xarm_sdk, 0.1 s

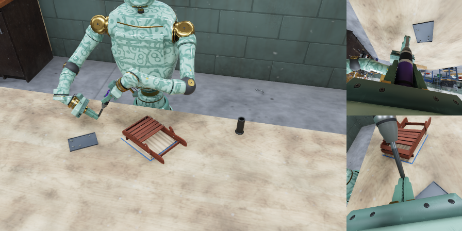R 481 -155 109, -7 79 -61, 100 8 -1, 2. L 475 -88 237, 6 -74 -67, 100 8 0, 32. Base. Camera 1659 533 1214, -74 -17 -65, -22 98 0
right.set_servo_cartesian([480.9, -155.1, 108.5, -179.4, -52.4, 94.3])
right.set_gripper_position(13)
left.set_servo_cartesian([475.2, -87.9, 236.6, 179.9, 48.3, 94.7])
left.set_gripper_position(246)
base.move(0.0, 0.0, 0.0)

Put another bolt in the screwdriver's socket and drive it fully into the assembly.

right.set_servo_cartesian([480.8, -152.6, 112.4, -179.5, -53.2, 94.5])
right.set_gripper_position(0)
left.set_servo_cartesian([475.0, -89.8, 233.9, 179.7, 48.5, 94.5])
left.set_gripper_position(4)
